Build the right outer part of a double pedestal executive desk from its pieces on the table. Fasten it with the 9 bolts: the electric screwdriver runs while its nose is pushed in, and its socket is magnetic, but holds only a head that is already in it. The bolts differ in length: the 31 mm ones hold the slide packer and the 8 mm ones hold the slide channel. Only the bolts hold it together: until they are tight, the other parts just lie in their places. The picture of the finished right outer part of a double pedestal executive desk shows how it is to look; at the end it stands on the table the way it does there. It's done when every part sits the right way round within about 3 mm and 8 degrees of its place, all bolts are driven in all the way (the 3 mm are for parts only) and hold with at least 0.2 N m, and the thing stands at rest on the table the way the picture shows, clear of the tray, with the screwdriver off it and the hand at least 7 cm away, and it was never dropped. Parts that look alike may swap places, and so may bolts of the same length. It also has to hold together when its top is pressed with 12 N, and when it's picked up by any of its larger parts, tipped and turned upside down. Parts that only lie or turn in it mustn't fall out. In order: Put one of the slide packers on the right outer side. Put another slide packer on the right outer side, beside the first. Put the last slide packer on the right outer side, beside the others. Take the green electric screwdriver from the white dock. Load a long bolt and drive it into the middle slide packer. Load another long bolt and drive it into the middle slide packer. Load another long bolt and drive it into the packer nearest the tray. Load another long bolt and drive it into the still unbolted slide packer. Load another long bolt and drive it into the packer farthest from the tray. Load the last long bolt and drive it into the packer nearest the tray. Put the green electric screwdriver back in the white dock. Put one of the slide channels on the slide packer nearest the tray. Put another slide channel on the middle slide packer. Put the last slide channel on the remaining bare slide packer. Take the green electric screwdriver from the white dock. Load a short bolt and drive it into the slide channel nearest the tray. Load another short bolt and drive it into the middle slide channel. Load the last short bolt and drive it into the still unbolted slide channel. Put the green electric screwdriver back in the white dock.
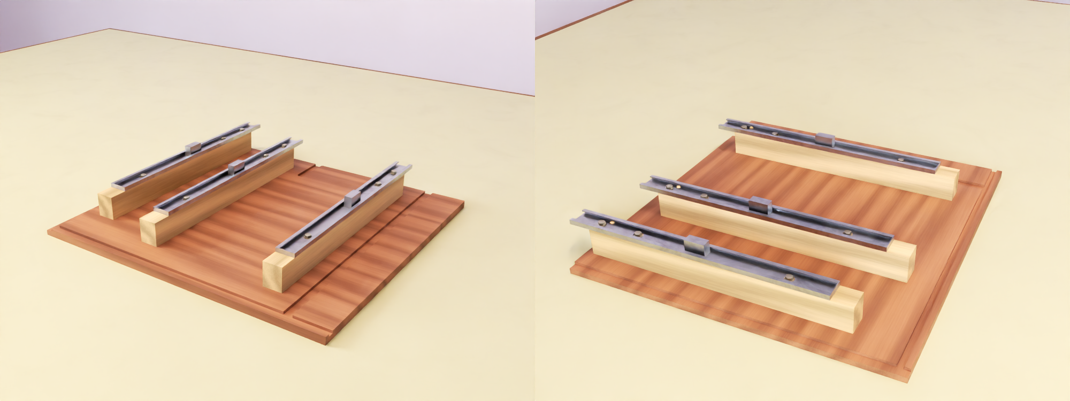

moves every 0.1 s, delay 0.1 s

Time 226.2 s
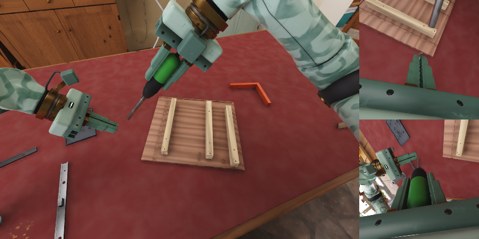C550 R487551317437578492578563501030e581547308 L457586314571570509514499401002e372552252 E492550

R493507499
R497503499
R499501499
hold
hold
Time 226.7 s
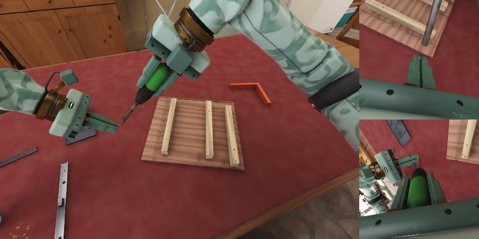C550 R483555317437577492577564502030e579550308 L457586314572569509514499401002e372552252 E492550

hold
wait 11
L501499499500500500509
L503499499
L504497499
L505496500
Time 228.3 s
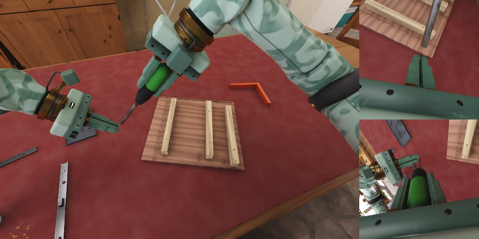C550 R483555317437577492577564502030e579550308 L458586313572569509514499401002e372552253 E492550

L505494500
L504494500
L503495500
L503496500
hold
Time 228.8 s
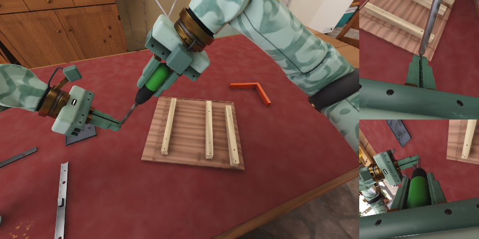C550 R483555317437577492577564502030e579550308 L460584314571569509514499401003e373551254 E492550

R500499499499500500500 L502497500
hold
hold
L501498499
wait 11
L501499500501500500490
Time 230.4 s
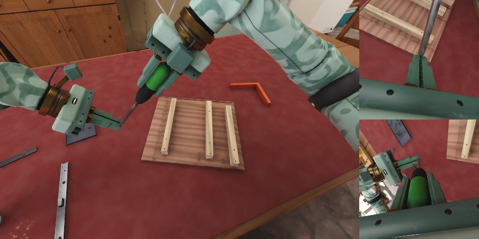C550 R483554317437577491577564501030e579549308 L460583314571570509514499401003e373551255 E492550

hold
hold
R499500498
R499500498501499501500
R499500498502497501500 L500498499500500499500
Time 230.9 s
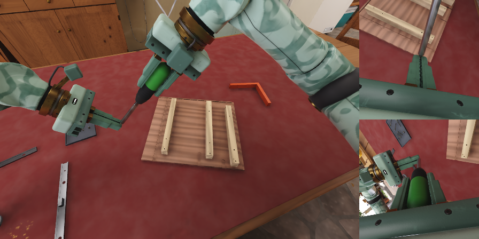C550 R483554317437577492577564501030e579549308 L460583314571570509513499401002e373551255 E492550

R498500499505493501500
R498500499509488501500
R498500499513483502500
R499500499515482503500
R499500499515481503500
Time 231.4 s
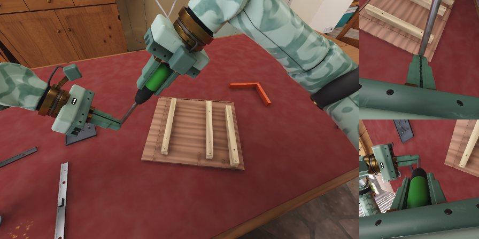C550 R483555317437577491573563526030e579548309 L460583314571569509513499401002e373551254 E492550

R499500499515482502500
R499500499514483502500
R500500499514483502500
R500500499514482502500
R499501499515482502500
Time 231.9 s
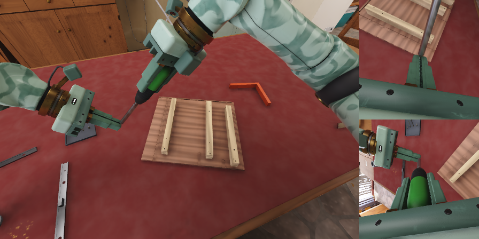C550 R483554317437577492556553564030e580546309 L460583314571569509513499401002e373551254 E492550

R499500499515482502500
R499500499515482502500
R500499499514483502500 L501499500
R500499499510488502500
R500499499506493501500
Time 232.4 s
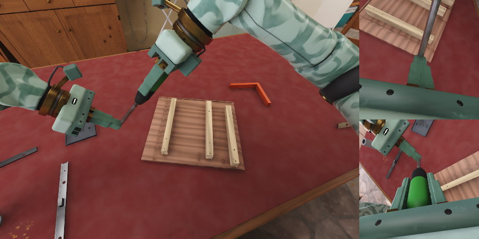C550 R483555317437577492530534589030e581544309 L460583314572569509513499401000e373551255 E492550

hold
hold
hold
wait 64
L500500499500500500514
hold
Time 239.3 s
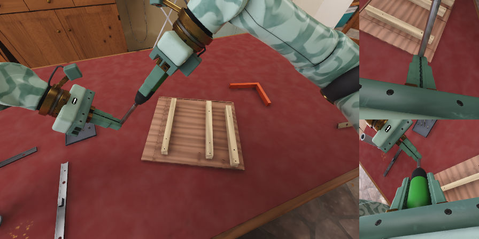C550 R483555317437577492526531591030e581544308 L460583314572569509513499401002e373551255 E492550

hold
R500499499
L500498499
R501498499 L498496499
R502496499 L495493498
R505493499 L491490498
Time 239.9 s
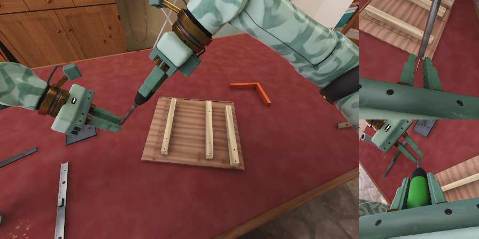C550 R482555317437577492526531591030e581544308 L460583314572569509513499401016e373551254 E492550

R508491499 L489488497498499500484
R513490500499502497500 L495489496494496501500
R520491499498504493500 L505492495490492502500
R529493497497508487500 L520499494485488503500
R536495496495512482500 L532504493481485504500
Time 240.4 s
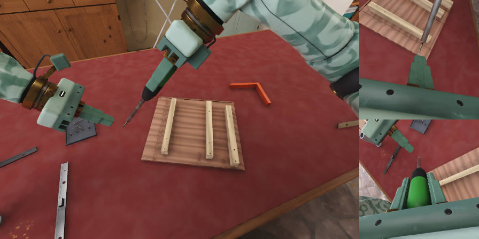C550 R488551316441580492530531590030e584540308 L458578312570571508520491402000e372548253 E492550

R541497496495515478500 L537507493480483504500
R543498496496516477500 L538509493480482504500
R542498495497516477500 L538511492480481505500
R540497495498516478500 L539511491480480506500
R537497496499515480500 L540510492480479506500
